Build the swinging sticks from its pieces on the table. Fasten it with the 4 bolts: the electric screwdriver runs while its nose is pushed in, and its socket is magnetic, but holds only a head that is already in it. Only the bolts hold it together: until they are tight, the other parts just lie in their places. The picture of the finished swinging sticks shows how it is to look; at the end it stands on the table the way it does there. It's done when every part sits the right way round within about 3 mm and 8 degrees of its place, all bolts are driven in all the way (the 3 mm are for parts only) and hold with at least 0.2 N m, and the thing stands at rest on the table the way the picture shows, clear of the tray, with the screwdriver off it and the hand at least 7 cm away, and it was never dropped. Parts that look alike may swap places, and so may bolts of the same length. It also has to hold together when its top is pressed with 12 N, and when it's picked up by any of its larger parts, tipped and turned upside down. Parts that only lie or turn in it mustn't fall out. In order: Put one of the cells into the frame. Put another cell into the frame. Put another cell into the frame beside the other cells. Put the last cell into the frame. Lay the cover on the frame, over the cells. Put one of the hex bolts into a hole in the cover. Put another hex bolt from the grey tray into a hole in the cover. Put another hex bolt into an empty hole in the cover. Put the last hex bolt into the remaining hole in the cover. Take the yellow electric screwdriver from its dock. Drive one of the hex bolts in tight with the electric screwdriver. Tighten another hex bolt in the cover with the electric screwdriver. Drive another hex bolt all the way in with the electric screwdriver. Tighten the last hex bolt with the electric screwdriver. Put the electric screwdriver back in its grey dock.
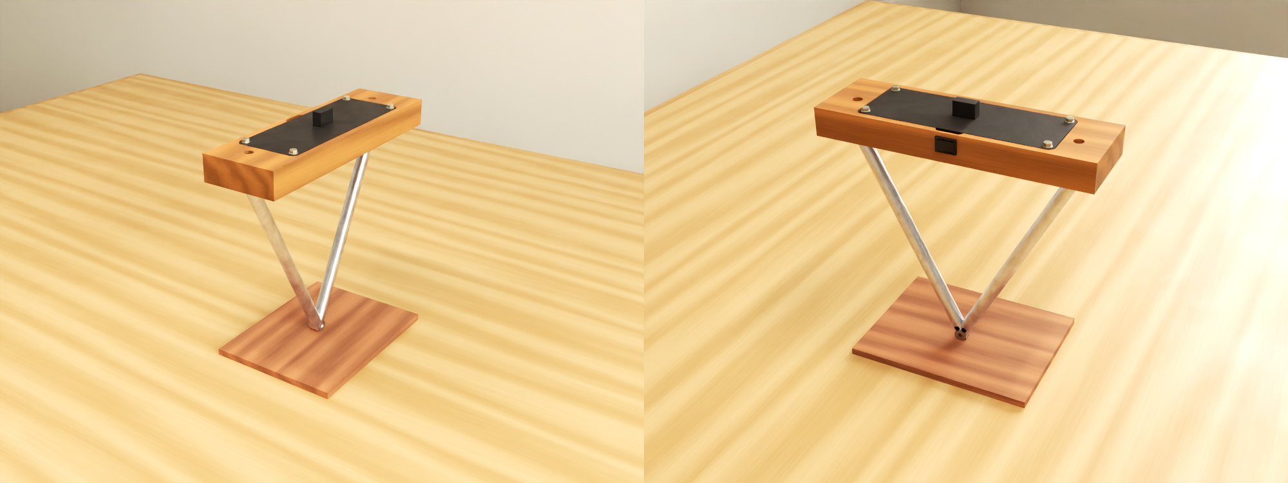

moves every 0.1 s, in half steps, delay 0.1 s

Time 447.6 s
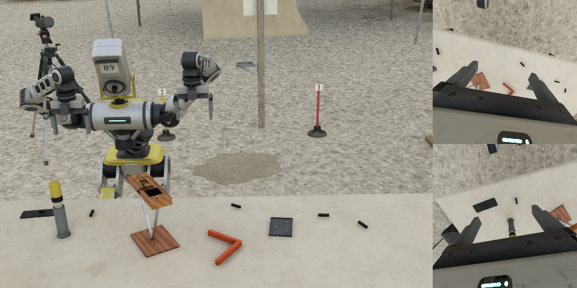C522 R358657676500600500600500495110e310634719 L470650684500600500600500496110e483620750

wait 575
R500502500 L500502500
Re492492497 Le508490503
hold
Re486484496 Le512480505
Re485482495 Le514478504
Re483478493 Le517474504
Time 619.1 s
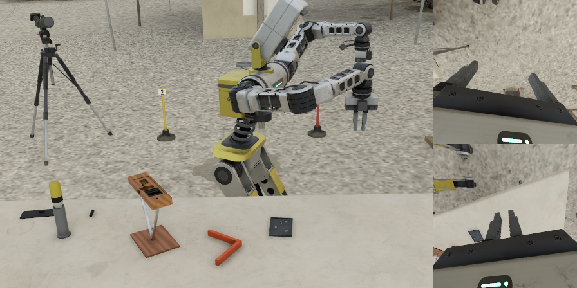C522 R622665679500600500599500488017e563621639 L653650806500600500531500595110e599603853

R483500475500508500500 L513500467500508500500 B499499536
R481500472500508500500 L515498466500508500500 B499500526
R481500472500508500500 L518498463500508500500 B499500516
R479500473500510500500 L521500463500508500500
R478500469500510500500 L518500460500510500500 B494500496
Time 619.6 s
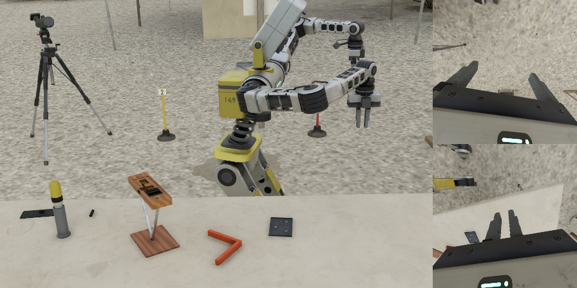C522 R625665684500600499600500494017e571622639 L649650813499600500526500596110e590597854

R478500469500508500500 L518500460500510500500 B485501487
R476500473500508500500 L514500464500508500500 B475501480
R475498477500508500500 L509498468499508498500 B465501473
R477500477500508500500 L508498466499508498500 B456501467
R479498479500506500500 L506498468500506500500 B448501461
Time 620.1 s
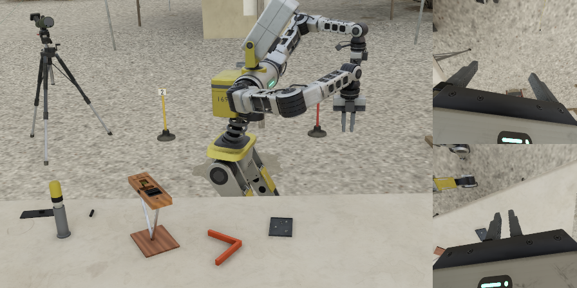C522 R607665675500600500598500480017e548622634 L648650799499600500539500592110e593593846

R481498482500506500500 L505498472502504499500 B442502456
R483500483500506500500 L504500475499504498500 B437503451
R484500488500504500500 L503500479499506498500 B433504448
R488500492500502500500 L501500483 B431503447
R490500495500502500500 L499498490500502500500 B431503447
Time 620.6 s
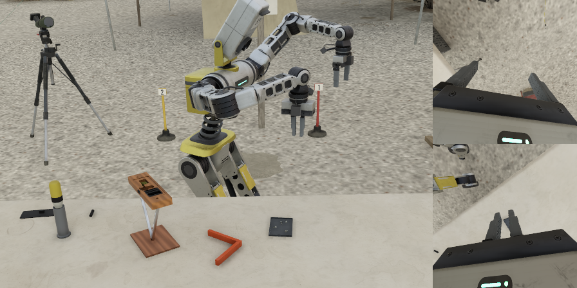C522 R558665671500600500591500459017e493623643 L626650783499600500558500581110e581591839

L499500496 B433503447
L501502502 B435504449
R505500503 L502502506 B439503453
R510500505500498500500 L503500513500498500500 B444502457
R515500505500496500500 L503500516500496500500 B451502462
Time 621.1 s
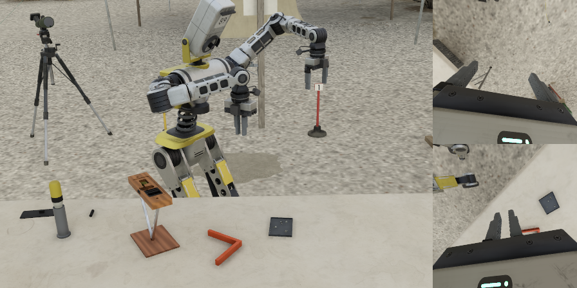C522 R509665681500600500581500442017e440623665 L597650777500600501573500568110e564591841

R518500505500496500500 L506502519500496500500 B459501468
R524500509500496500500 L507502523500496500500 B468501475
R526502509500494500500 L507502526500494500500 B477500482
R526502509501494502500 L508502530500494500500 B487500490
R526500509501494502500 L508500530500494500500 B497500495
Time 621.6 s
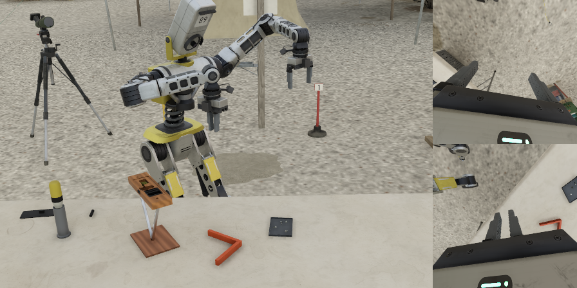C522 R487665693501600500577499436017e417623683 L582650782500600500578500563110e555592849

R521500506500494500500 L506502522 B507500491
R504502499500498500500 L503502500 B516500480
R484502490500506500500 L497500476501504502500 B523499467
R467502487500510500500 L491500457500508500500 B530499456
R463500488500510500500e462496502 L490500453500510500500 B537498446
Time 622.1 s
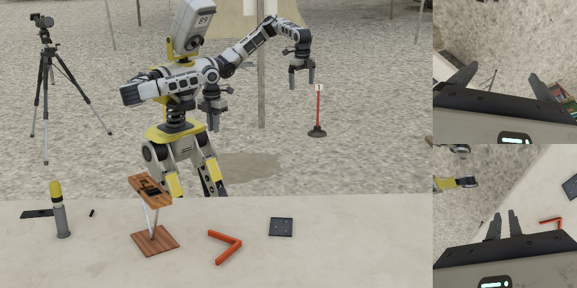C522 R486665688500600500574500433017e415623682 L584650773500600500581500559110e560593841

R464500492500508500500 L490500455500510500500 B544498438
R468502494500508500500 L490502461500508500500 B548497431
R473502497501508502500 L488500468500506500500 B552496426
R476500500501506502500 L487498477500506500500 B554496423
R482500500500504500500 L490500482 B555496421
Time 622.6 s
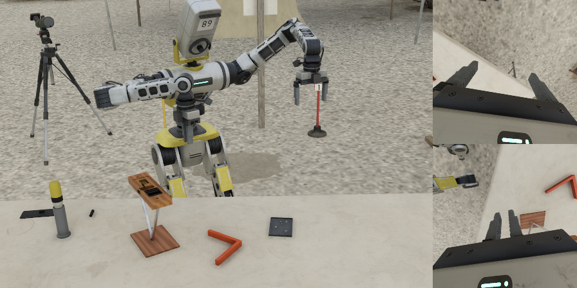C522 R462665662500600499550500413017e392623675 L582650713500600501595500531110e577590784

R490500501 L492500488500504500500 B555496421
R496500501500502500500 B554496423
R500500500 L501500502500500500500 B552496426
R507500499500498500500 L507500508499496498500 B548497431
R513500497500496500500 L512500514 B543498439
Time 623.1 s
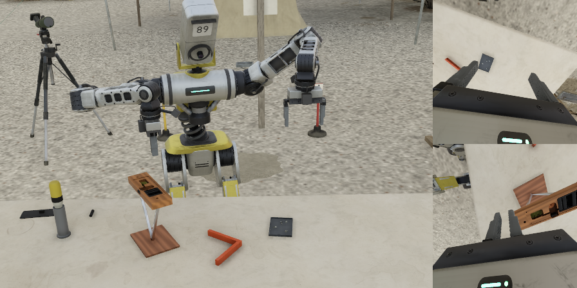C522 R432665638500600500518500402017e369623673 L562650646500600501600500498110e580590711

R519500494500494500500 L519500518498494501500 B537498448
R523498490500492500500 L524498521498492501500 B530498457
R526498488500492500500 L527498524500492500500 B522499468
R531498486500492500500 L534498529500492500500 B514500479
R538498485498490501500 L541500531500490500500
